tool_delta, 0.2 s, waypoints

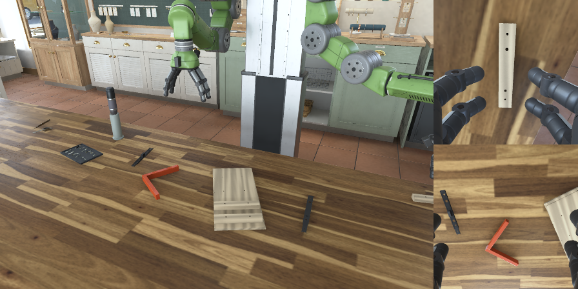R -108 333 1036, 0 100 0, 90 0 -43, 126, tips 18 -74 147, 18 74 147, -18 74 147, -18 -74 147. L 653 513 751, 0 100 0, 22 0 98, 44, tips 18 30 146, 18 -30 146, -18 -29 147, -18 30 147. Base. Camera 589, -1 46 89, 100 1 0

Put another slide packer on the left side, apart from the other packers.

R502504499500500500500i500500500m500500500 L497501502500501500501t500500500i500500500m500500500r500500500 B499501500
